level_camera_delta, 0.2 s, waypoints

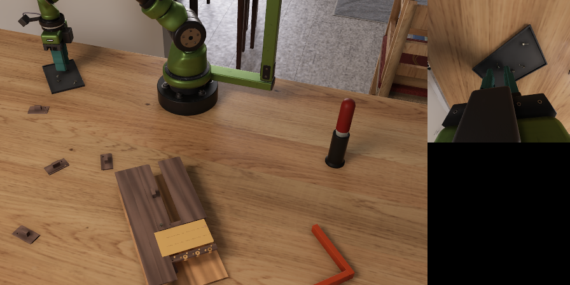R -447 825 1241, 0 100 0, -3 0 -100, 24. Camera 856, 0 68 74, 100 -1 0

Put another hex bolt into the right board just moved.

R498501500
